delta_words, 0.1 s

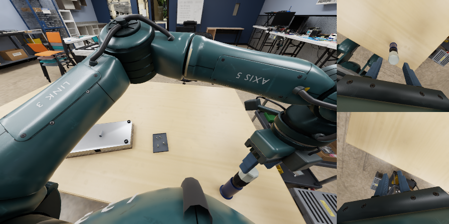R 454 297 253, 0 100 0, -50 0 86, 26. L 222 285 125, 0 100 0, 98 0 17, 56. Base. Head 10 41. Camera 521, 0 66 76, 100 0 0

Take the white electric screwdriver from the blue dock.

R right 0 tipaway 0 L down 2 tipaway 0 B500500500 E499500
